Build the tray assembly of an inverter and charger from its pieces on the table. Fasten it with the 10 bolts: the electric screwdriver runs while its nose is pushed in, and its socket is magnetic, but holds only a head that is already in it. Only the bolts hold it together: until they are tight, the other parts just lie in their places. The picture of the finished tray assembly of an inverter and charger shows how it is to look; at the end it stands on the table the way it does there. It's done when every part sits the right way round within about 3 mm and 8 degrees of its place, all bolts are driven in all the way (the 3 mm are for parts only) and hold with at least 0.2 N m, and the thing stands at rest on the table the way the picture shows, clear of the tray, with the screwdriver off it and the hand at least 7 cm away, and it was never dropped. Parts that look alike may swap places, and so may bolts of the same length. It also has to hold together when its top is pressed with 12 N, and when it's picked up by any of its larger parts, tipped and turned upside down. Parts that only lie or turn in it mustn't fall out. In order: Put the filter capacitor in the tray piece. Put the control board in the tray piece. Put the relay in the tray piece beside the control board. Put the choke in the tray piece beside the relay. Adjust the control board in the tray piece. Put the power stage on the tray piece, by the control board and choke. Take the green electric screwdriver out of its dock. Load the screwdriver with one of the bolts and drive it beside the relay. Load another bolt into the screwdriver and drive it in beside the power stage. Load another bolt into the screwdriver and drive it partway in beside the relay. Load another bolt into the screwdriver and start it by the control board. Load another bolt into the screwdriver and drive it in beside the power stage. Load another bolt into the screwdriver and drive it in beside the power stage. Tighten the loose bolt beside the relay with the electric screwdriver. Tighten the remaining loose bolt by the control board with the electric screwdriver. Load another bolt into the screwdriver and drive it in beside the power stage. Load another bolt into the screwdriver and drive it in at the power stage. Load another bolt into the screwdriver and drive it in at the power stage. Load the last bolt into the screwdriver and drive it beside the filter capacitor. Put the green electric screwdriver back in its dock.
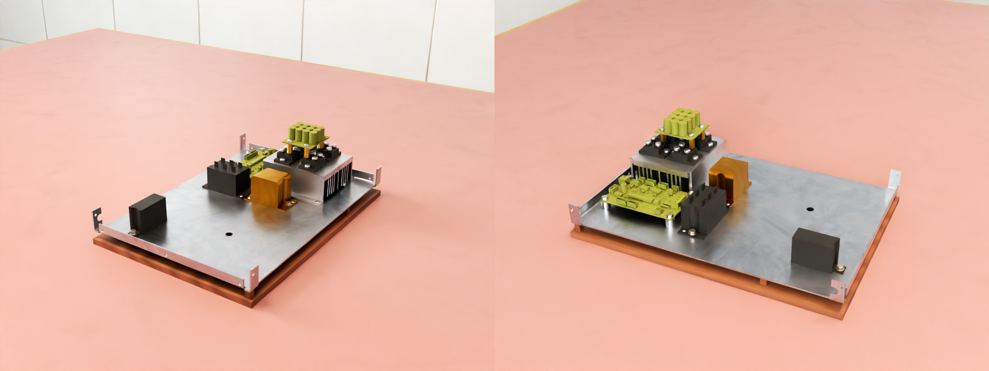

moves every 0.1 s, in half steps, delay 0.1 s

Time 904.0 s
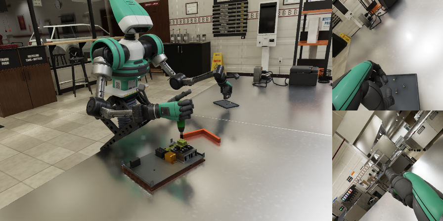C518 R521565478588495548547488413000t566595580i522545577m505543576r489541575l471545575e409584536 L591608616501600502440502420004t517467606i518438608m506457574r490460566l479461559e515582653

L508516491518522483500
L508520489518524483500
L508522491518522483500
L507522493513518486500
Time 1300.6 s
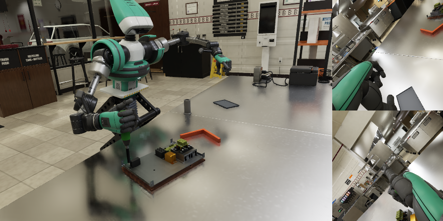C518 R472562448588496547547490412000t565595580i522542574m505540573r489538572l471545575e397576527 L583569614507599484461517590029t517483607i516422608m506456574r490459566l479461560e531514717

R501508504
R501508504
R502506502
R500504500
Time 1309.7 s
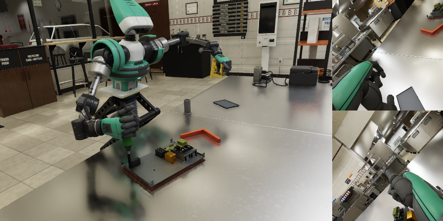C518 R472567449588496548547489412000t566595580i522541574m505540573r489538572l471545575e399577528 L583569614507598484461517590029t517483607i516422608m506456574r490459566l479461560e531514717

hold
hold
hold
hold
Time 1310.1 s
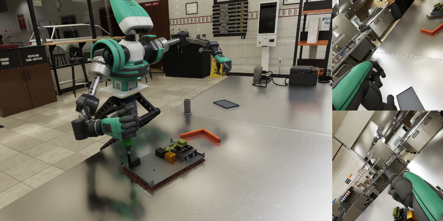C518 R472567449588496548547489413000t566595580i522541574m505540573r489538572l471545575e399577528 L583569614507598484461517590029t517483607i516422608m506456574r490459566l479461560e531514717

hold
hold
hold
hold
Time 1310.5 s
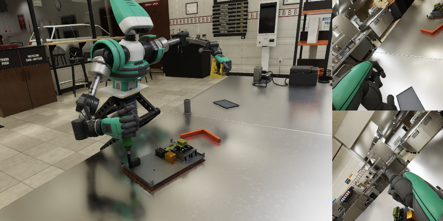C518 R472567449588496548547489413000t566595580i522541574m505540573r489538572l471545575e399577528 L583569614507598484461517590029t517483607i516422608m506456574r490459566l479461560e531514717

hold
hold
hold
hold
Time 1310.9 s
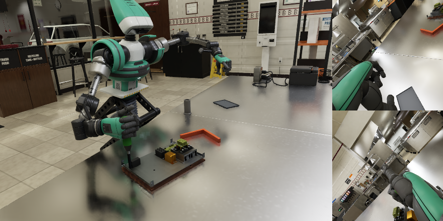C518 R472567449588496548547489413000t566595580i522541574m505540573r489538572l471545575e399577528 L583569614507598484461517590029t517483607i516422608m506456574r490459566l479461560e531514717

hold
hold
hold
hold
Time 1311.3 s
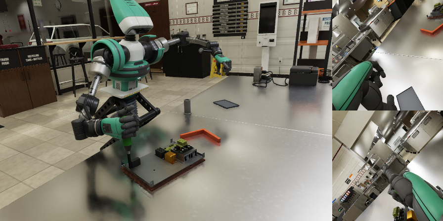C518 R472567449588496548547489413000t566595580i522541574m505540573r489538572l471545575e399577528 L583569614507598484461517590029t517483607i516422608m506456574r490459566l479461560e531514717

hold
hold
hold
hold
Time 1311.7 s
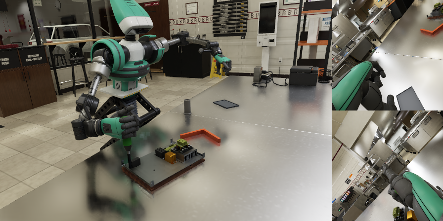C518 R472567449588496548547489413000t566595580i522541574m505540573r489538572l471545575e399577528 L583569614507598484461517590029t517483607i516422608m506456574r490459566l479461560e531514717

hold
hold
hold
hold
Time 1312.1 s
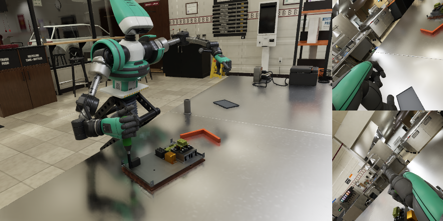C518 R472567449588496548547489413000t566595580i522541574m505540573r489538572l471545575e399577528 L583569614507598484461517590029t517483607i516422608m506456574r490459566l479461560e531514717

hold
hold
hold
hold
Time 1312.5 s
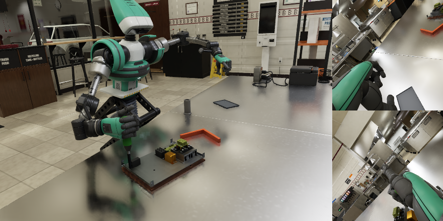C518 R472567449588496548547489413000t566595580i522541574m505540573r489538572l471545575e399577528 L583569614507598484461517590029t517483607i516422608m506456574r490459566l479461560e531514717

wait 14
R500496500
R500492500
R500486500
R500480502
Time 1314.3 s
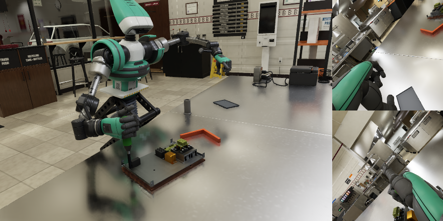C518 R472565448588495548547490412000t566595580i522541574m505540573r489538572l471545575e399577528 L583569614507599484461517590029t517483607i516422608m506456574r490459566l479461560e531514717

R500484502
hold
hold
hold
hold
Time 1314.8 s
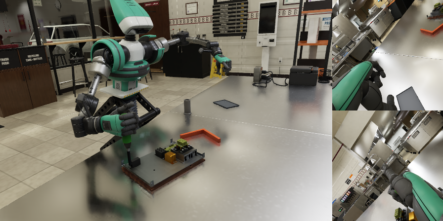C518 R472564448588495548547490412000t566595580i522541574m505540573r489538572l471545575e398577528 L583569614507599484461517590029t517483607i516422608m506456574r490459566l479461560e531514717

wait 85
R500494502 L500496502
R500488500 L500490502
R499476504500498502500 L500478502e499506504
R502460513500494502500 L500466502
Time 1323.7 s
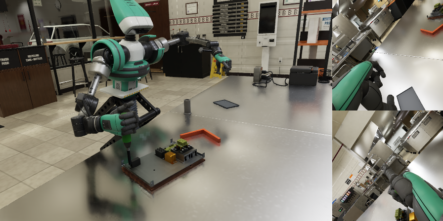C518 R472562449587495548548490413000t566595580i522541574m505540573r489538572l471545575e398576528 L583567614507599484461517590029t517483607i516422608m506456574r490459566l479461560e530515718

R508448530500490500500 L500456502
R516442550500488500500 L500450502
R523446568500484500500 L500446502
R528454581498480502500e476510516 L500444500
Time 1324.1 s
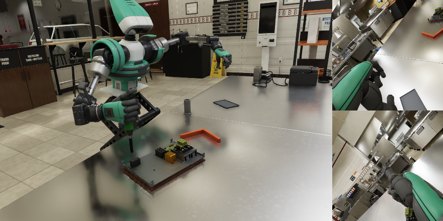C518 R475552458583495555555490417000t566595580i522541574m505540573r489538572l471545575e394576529 L583557615507598484461517590029t517483607i516422608m506456574r490459566l479461560e530514718

R533464588498480500500 L498448500
R534470593500480500500 L498456500
R534470595500482500500e485510523 L500464500
R533476599500482500500 L500476502
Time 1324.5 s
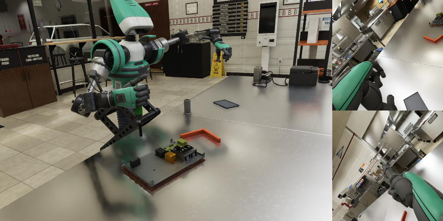C518 R482545478575496566565490425000t566595580i522541574m505540573r489538572l471545575e391579534 L582548614507599484461517590029t517483607i516422608m506456574r490459566l479461560e530512717

R535480599500482500500 L500486502
R537486597500482500500
R538486595498482502500e491508513
R537488597498482502500
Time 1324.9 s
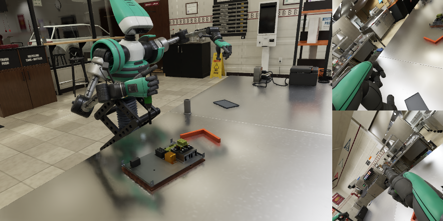C518 R490542501565496576575490435000t566595580i522541574m505540573r489538572l471545575e389582538 L583546614507599484461517590029t517483607i516422608m506456574r490459566l479461560e530511717

R535490597500482500500 L500498500
R536492595500482500500
R536492593498482500500e501502504
R538490595498482500500
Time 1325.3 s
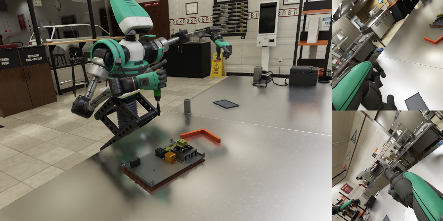C518 R496540519556495583582490444000t565595580i522541574m505540573r489538572l471545575e389583540 L583546614507599484461517590029t517483607i516422608m506456574r490459566l479461560e530511717

R536490595500482500500
R534492595500484502500
R534492595498484502500
R535492597498484500500
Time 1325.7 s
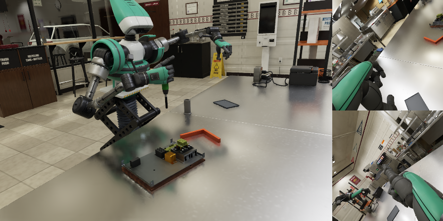C518 R503539542544496590589490456000t565595580i522541574m505540573r489538572l471545575e391584540 L583546614507599484461517590029t517483607i516422608m506456574r490459566l479461560e530511717

R537496599500482500500e519500486
R537500601500482500500
R537502599498484502500
R535500599498484502500
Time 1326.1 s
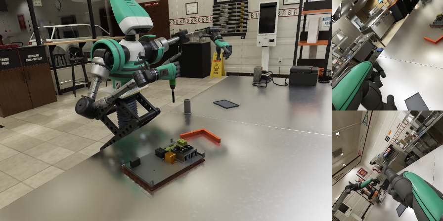C518 R510539563532495595594490468000t565595580i522541574m505540573r489538572l471545575e397584537 L583546614507599484461517590029t517483607i516422608m506456574r490459566l479461560e530511717

R535500599498482502500
R535500599498482500500
R535504597498482500500
R534510595500480500500
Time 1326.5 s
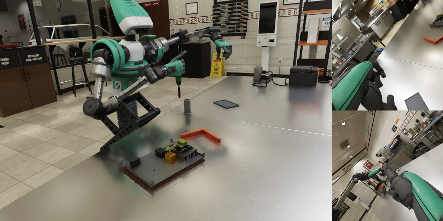C518 R517539584518495598598490482000t565595580i522541574m505540573r489538572l471545575e408586536 L583546614507599484461517590029t517483607i516422608m506456574r490459566l479461560e530511717

R531514588500480502500
R529514577498480502500
R523512560498484502500
R516510540498488500500
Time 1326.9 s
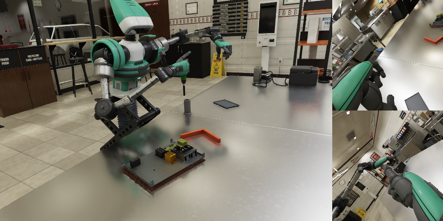C518 R521542599505495600599490494000t565595580i522541574m505540573r489538572l471545575e420588540 L583546614507599484461517590029t517483607i516422608m506456574r490459566l479461560e530511717

R508508520498494500500
hold
hold
hold
R500498500498500500500
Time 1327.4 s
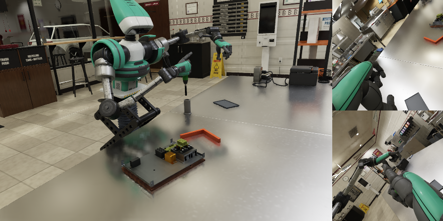C518 R522543601503495600599490497000t565595580i522541574m505540573r489538572l471545575e423589541 L583546614507598484461517590029t517483607i516422608m506456574r490459566l479461560e530511717

hold
hold
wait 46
R500504500
R502510500
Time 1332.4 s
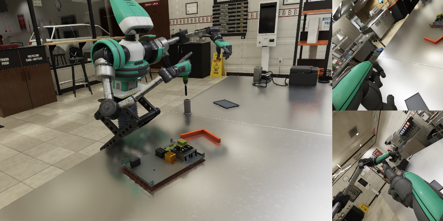C518 R522544601503495600599490497000t565595580i522541574m505540573r489538572l471545575e423589541 L583546614507598484461517590029t517483607i516422608m506456574r490459566l479461560e530511717

R504520503
R504526503
R502530502498500500500
R500530502
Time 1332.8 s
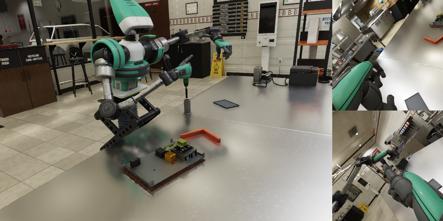C518 R523549601503496600599490497000t565595580i522541574m505540573r489538572l471545575e421590543 L583546614507598484461517590029t517483607i516422608m506456574r490459566l479461560e530511717

R500532500
R500536500
R500542500
R500548502
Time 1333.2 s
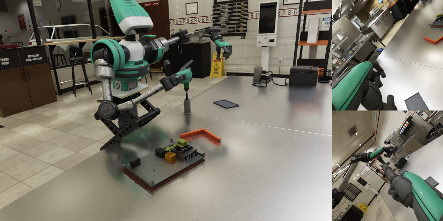C518 R523556602502495600599490497000t565595580i522541574m505540573r489538572l471545575e419592546 L583546614507598484461517590029t517483607i516422608m506456574r490459566l479461560e530511717

R500546502
R500536502
R498520500
hold
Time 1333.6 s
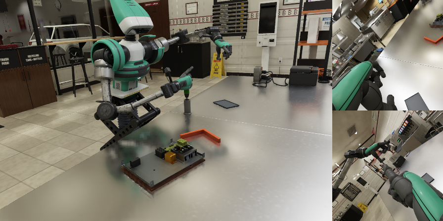C518 R523564602502495600599490497000t565595580i522541574m505540573r489538572l471545575e416594549 L583546614507598484461517590029t517483607i516422608m506456574r490459566l479461560e530511717

R500500500
hold
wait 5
R498502500
R498506500
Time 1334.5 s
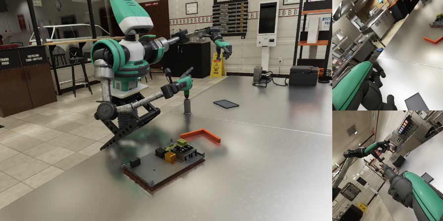C518 R523565602502496600599490497000t565595580i522541574m505540573r489538572l471545575e416594549 L583546614507598484461517590029t517483607i516422608m506456574r490459566l479461560e530511717

R500508500
R500506500
R500504500
R500504500
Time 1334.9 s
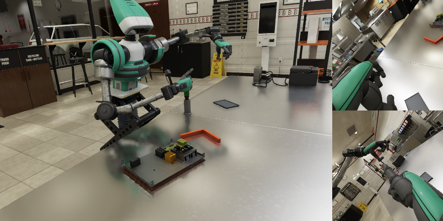C518 R523566602502496600599490497000t565595580i522541574m505540573r489538572l471545575e416594550 L583546614507598484461517590029t517483607i516422608m506456574r490459566l479461560e530511717

R500504500
R498506500
R498506500
R500506500
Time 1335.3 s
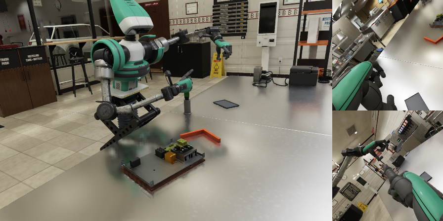C518 R523568601502496600599490497000t565595580i522541574m505540573r489538572l471545575e416594550 L583546614507598484461517590029t517483607i516422608m506456574r490459566l479461560e530511717

R500504500
R500504500
R500504500
R500506500
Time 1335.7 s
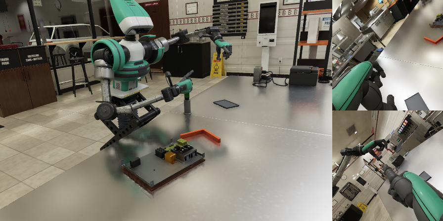C518 R523569601502496600599490497000t565595580i522541574m505540573r489538572l471545575e416595551 L583546614507598484461517590029t517483607i516422608m506456574r490459566l479461560e530511717

R498506502
R498504502
R500504502
R500498502
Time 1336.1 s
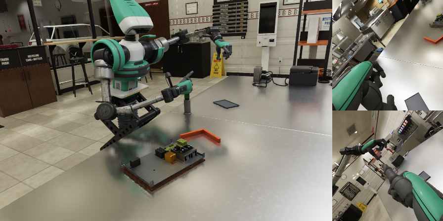C518 R523570601502496600599489497000t565595580i522541574m505540573r489538572l471545575e416595551 L583546614507598484461517590029t517483607i516422608m506456574r490459566l479461560e530511717

hold
hold
hold
hold
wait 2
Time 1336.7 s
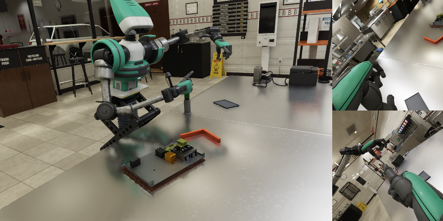C518 R523570601502496600599489497000t565595580i522541574m505540573r489538572l471545575e416595551 L583546614507599484461517590029t517483607i516422608m506456574r490459566l479461560e530511717

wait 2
Ri500501499m500501499r500501499l500500499
hold
R500500502502500500500
Ri501502499m500503500r500502499l500500498
Ri501507502m500507504r499505502l500502495
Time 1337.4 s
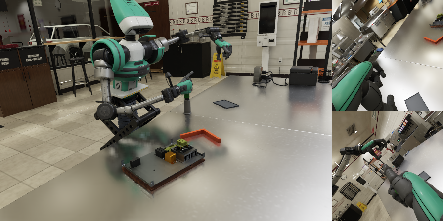C518 R523570601502496600599489497000t565595580i522542575m505540574r489538573l471545575e416595551 L583546614507598484461517590029t517483607i516422608m506456574r490459566l479461560e530511717

Ri501512506m500512509r499511506l500503497
Rm500514510r499513507
Ri500507502m500511507r500511505l500502497
Ri500506503m500505505r500506504l499502497
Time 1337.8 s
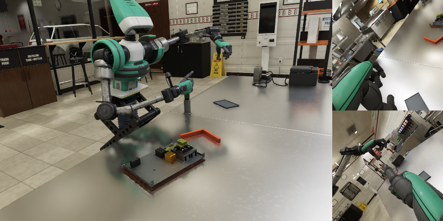C518 R523570601502496600599490497000t565595580i523553581m505553584r488550580l471548575e416595551 L583546614507598484461517590029t517483607i516422608m506456574r490459566l479461560e530511717

Ri500507506m500504505r500503505l499503499
Ri501508507m500503505r500502505l499504499
Ri500502504m500502504r500501504
Ri500500503m500502505r500502504l500503500
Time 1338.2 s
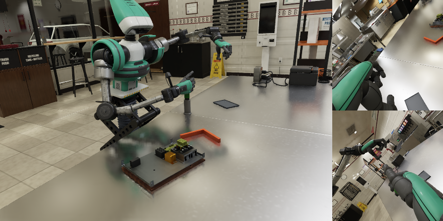C518 R523570601502496600599490497000t565595580i523561588m505559591r488555586l470551576e416595551 L583546614507598484461517590029t517483607i516422608m506456574r490459566l479461560e530511717

Ri499501505m500505507r500504507l500505502
Ri500502504l500505503
Rl500504503
Ri500503503m500503503r500503503l500502504
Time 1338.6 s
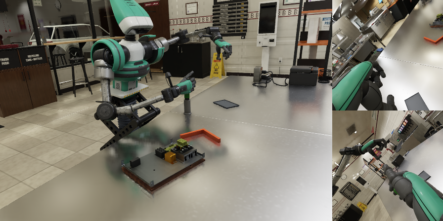C518 R523570601502496600599490497000t565595580i523562593m505564598r488559593l470557579e416595551 L583546614507598484461517590029t517483607i516422608m506456574r490459566l479461560e530511717

Ri500506505m500506506r500506505l500502506
Rl499501504
hold
Ri500504503m500504503r500504503l499502502
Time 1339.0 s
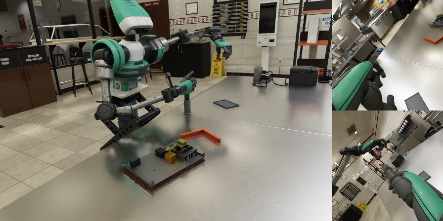C518 R523570601502496600599490497000t565595580i523568598m505570604r488564598l470558584e416595551 L583546614507598484461517590029t517483607i516422608m506456574r490459566l479461560e530511717

Ri500507505m500508504r499508505l499506504
hold
Rm500504502l500503502
Ri500504502m500505502r500504502l500503502
